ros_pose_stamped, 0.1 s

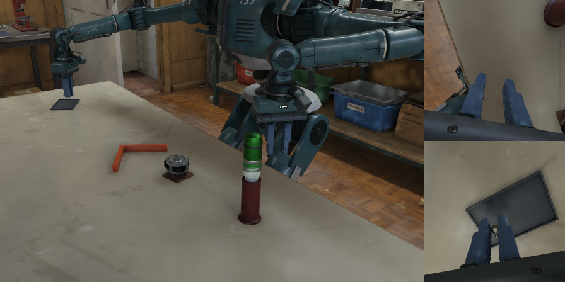R 474 -529 39, 0 1 -100, 74 68 1, 11. L 298 390 108, -1 0 -100, 90 -44 -1, 24. Base. Camera 926 1011 499, -54 -75 -40, -81 58 0
right_pose: {position: {x: 0.4743, y: -0.5288, z: 0.0387}, orientation: {x: -0.401, y: -0.916, z: -0.005, w: 0.003}}
right_gripper: {position: 0.0108}
left_pose: {position: {x: 0.2980, y: 0.3904, z: 0.1079}, orientation: {x: -0.849, y: -0.528, z: 0.005, w: 0.003}}
left_gripper: {position: 0.0238}
base: {forward: 0.0000, left: 0.0000, turn_left: 0.000}

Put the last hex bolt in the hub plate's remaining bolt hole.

right_pose: {position: {x: 0.4694, y: -0.4937, z: 0.0558}, orientation: {x: -0.419, y: -0.907, z: -0.039, w: 0.011}}
right_gripper: {position: 0.0079}
left_pose: {position: {x: 0.2979, y: 0.3903, z: 0.1079}, orientation: {x: -0.850, y: -0.527, z: 0.002, w: 0.007}}
